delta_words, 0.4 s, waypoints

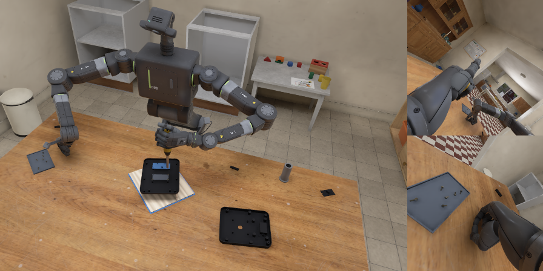R -623 1126 1127, 1 100 0, -69 0 73, 0, tips 18 40 106, 20 52 108, 7 45 64, -10 42 57, -22 41 52. L -137 783 966, -86 -13 50, 47 19 86, 0, tips 66 -95 80, 22 -40 76, 5 -38 75, -11 -38 75, -29 -45 74. Base. Camera 1126, 5 65 76, 100 -7 0

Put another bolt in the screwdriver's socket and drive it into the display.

R right 6 up 24 near 1 cw 2 tipright 2t502516490i503485489m500500501r500500501l500500501 L left 19 up 4 away 3 tipaway 0t499499500i501499496m500499494r500499495l500500498 B500500500
